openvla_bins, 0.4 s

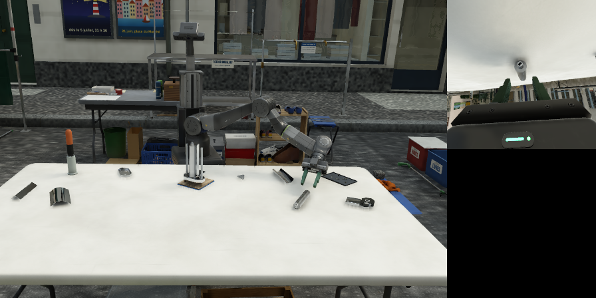R 383 154 1820, -40 77 -51, 88 17 -44, 46. Base. Camera 1518, 2 -95 -31

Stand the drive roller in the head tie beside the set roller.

120 146 118 127 127 128 107 128 128 128
